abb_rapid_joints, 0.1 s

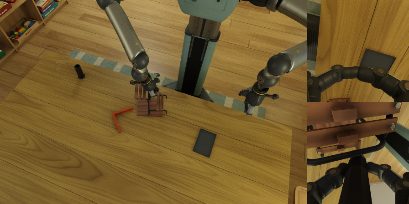R joints 96 24 -126 90 -57 30 -45, 460 -123 189, -38 17 -91, -88 -38 30, 22, tips 0 -21 144, 23 78 145, 0 18 145, -23 77 145. L joints 91 64 -99 113 -82 -3 -31, 455 343 261, -1 0 -100, 98 19 -1, 0, tips 0 7 128, 23 -88 141, 0 -4 130, -23 -80 144. Torso joints 860. Base. Camera 1106 123 1143, -50 -20 -85, -37 93 0
T_ROB_R: MoveAbsJ [96.0,24.1,-125.8,89.7,-56.8,29.9,-45.1], vmax, fine, tool0;
T_ROB_R: g_MoveTo 21.6;
T_ROB_R: Set_thumb [0.0,-21.0,144.1];
T_ROB_R: Set_index [23.0,78.1,145.3];
T_ROB_R: Set_middle [0.0,18.2,144.9];
T_ROB_R: Set_ring [-23.0,77.2,145.1];
T_ROB_L: MoveAbsJ [90.8,64.4,-98.8,113.3,-82.3,-2.7,-30.6], vmax, fine, tool0;
T_ROB_L: g_MoveTo 0.0;
T_ROB_L: Set_thumb [0.0,7.0,127.5];
T_ROB_L: Set_index [23.0,-88.1,140.6];
T_ROB_L: Set_middle [0.0,-4.4,129.7];
T_ROB_L: Set_ring [-23.0,-79.7,143.8];
Set_torso [860.5];
Set_base [0.0,0.0,0.0];

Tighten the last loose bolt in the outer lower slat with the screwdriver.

T_ROB_R: MoveAbsJ [96.8,24.4,-125.6,90.3,-57.3,30.1,-45.0], vmax, fine, tool0;
T_ROB_R: g_MoveTo 6.4;
T_ROB_R: Set_thumb [0.0,-1.2,136.1];
T_ROB_R: Set_index [23.0,77.7,145.4];
T_ROB_R: Set_middle [0.0,-10.4,130.9];
T_ROB_L: MoveAbsJ [90.8,64.4,-98.8,113.4,-82.2,-2.8,-30.5], vmax, fine, tool0;
T_ROB_L: Set_thumb [0.0,5.0,126.6];
T_ROB_L: Set_index [23.0,-90.9,138.4];
T_ROB_L: Set_middle [0.0,-0.6,127.1];
T_ROB_L: Set_ring [-23.0,-80.7,143.7];
Set_base [0.1,-0.1,0.0];
